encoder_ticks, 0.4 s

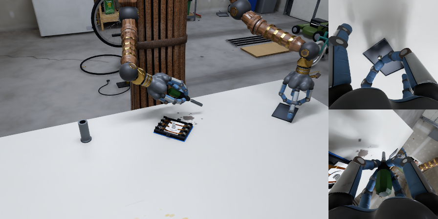R joints 23 -13 -6 89 57 -87 -92, 451 -90 112, 18 84 -52, 33 44 83, 26, tips 0 -23 177, 24 0 178, 0 23 178, -22 0 179. L joints 37 18 -23 64 7 -81 -154, 616 452 41, 0 0 -100, 74 67 0, 0, tips 0 8 163, 115 0 177, 0 -9 163, -115 0 177. Torso joints 627. Base. Camera 1401 -571 745, -77 32 -56, 38 93 1
2311,1899,1982,3060,2702,1058,1004,26,0,-23,177,24,0,178,0,23,178,-22,0,179,2469,2254,1788,2777,2127,1129,296,0,0,8,163,115,0,177,0,-9,163,-115,0,177,627,0,0,2048

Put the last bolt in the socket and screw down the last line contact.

2311,1899,1982,3060,2702,1057,1004,11,0,5,159,-12,0,154,0,-12,155,16,-1,152,2464,2246,1792,2787,2123,1126,332,0,0,3,159,115,0,177,0,-1,157,-115,0,177,627,0,0,2048
